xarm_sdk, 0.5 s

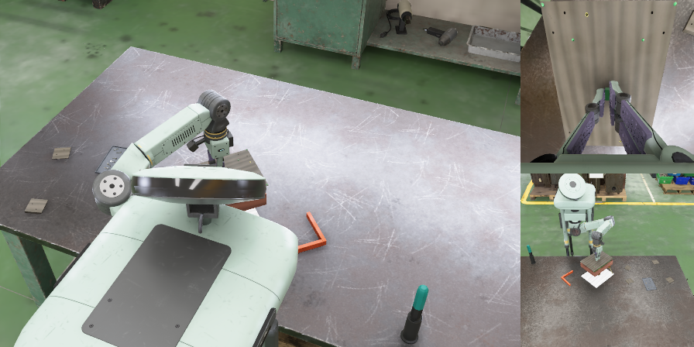R 611 216 223, -3 0 -100, 71 71 -3, 7. Base. Camera -524 -422 1448, 66 29 -69, 39 -92 -1
arm.set_servo_cartesian([610.7, 215.6, 223.3, -178.5, -1.2, 134.8])
arm.set_gripper_position(48)
base.move(0.0, 0.0, 0.0)

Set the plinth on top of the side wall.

arm.set_servo_cartesian([610.4, 215.9, 207.9, -178.6, -1.2, 134.8])
arm.set_gripper_position(53)
base.move(-0.2, 0.1, 0.0)
